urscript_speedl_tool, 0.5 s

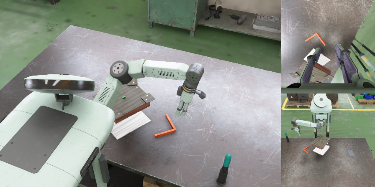R 186 1157 1104, -17 98 4, -20 1 -98, 44. Base. Camera 1448, -1 69 73, 100 1 0

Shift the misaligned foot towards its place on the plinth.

speedl(in_tool([-0.040, -0.036, 0.015, 0.00, 0.01, -0.24]), a=5)
rq_move(93)
set_base([0.000, 0.000, 0.000])
